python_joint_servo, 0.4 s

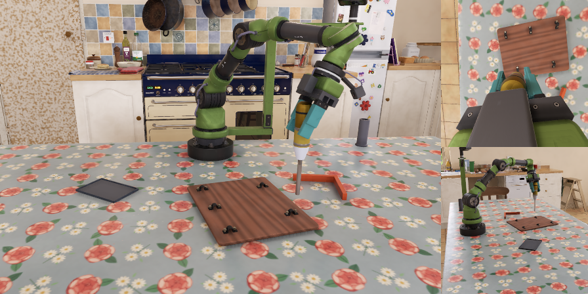R joints -23 43 12 54 -71 114 72, 496 168 224, 10 -44 -89, -97 -23 0, 41. Camera 1259 -83 433, -95 9 -31, 9 100 1
arm.servo_j([-0.408, 0.752, 0.207, 0.935, -1.237, 1.995, 1.264])
arm.gripper.move(0.041)

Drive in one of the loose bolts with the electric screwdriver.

arm.servo_j([-0.398, 0.757, 0.216, 0.982, -1.218, 1.940, 1.327])
arm.gripper.move(0.001)
